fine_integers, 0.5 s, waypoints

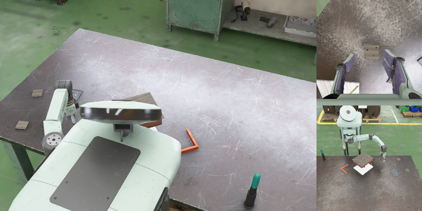R 509 525 74, 0 -1 -100, 65 76 -1, 74. Base. Camera -524 -422 1448, 66 29 -69, 39 -92 -1
50854,52511,7445,10912,29412,-163,7419,0,0,0

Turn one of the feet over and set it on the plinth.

50301,54396,5520,10800,29505,-48,7418,-18,13,1
